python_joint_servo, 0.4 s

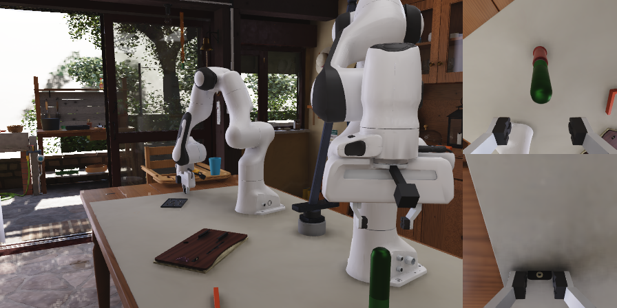R joints -70 26 -1 142 1 12 -70, 211 -799 15, 0 -1 -100, 2 100 -1, 26. L joints -56 -15 10 142 4 53 11, 367 681 285, 1 0 -100, 87 -50 1, 58. Camera 863 1145 487, -42 -90 -14, -90 43 -1
right.servo_j([-1.220, 0.462, -0.015, 2.471, 0.018, 0.208, -1.230])
right.gripper.move(0.026)
left.servo_j([-0.983, -0.255, 0.170, 2.476, 0.061, 0.917, 0.190])
left.gripper.move(0.058)

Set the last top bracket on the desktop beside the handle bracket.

right.servo_j([-1.218, 0.455, -0.015, 2.474, 0.018, 0.212, -1.228])
right.gripper.move(0.020)
